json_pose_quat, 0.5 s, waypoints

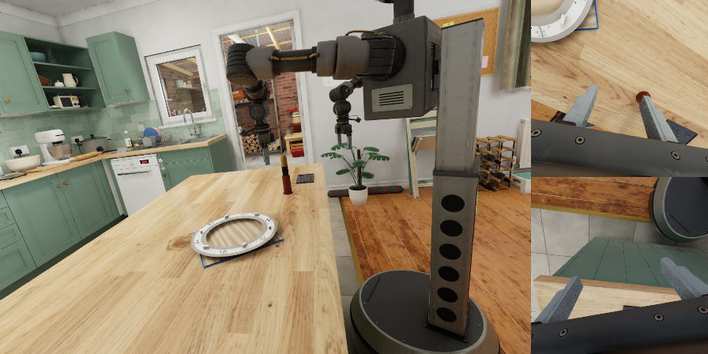R 421 -309 143, 0 0 -100, -76 65 0, 110. L 530 247 203, 1 0 -100, 71 -71 0, 60. Base. Camera -186 1061 440, 65 -71 -28, -76 -63 -15
{"right": {"position": [0.421, -0.309, 0.143], "rotation": [0.000, 0.417, -0.909, 0.000], "gripper": 0.110}, "left": {"position": [0.530, 0.247, 0.203], "rotation": [0.000, 0.924, 0.382, 0.004], "gripper": 0.060}, "base": [0.000, 0.000, 0.000]}

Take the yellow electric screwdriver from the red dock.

{"right": {"position": [0.421, -0.309, 0.144]}, "left": {"position": [0.561, 0.152, 0.243], "rotation": [-0.003, 0.995, 0.101, 0.000]}}
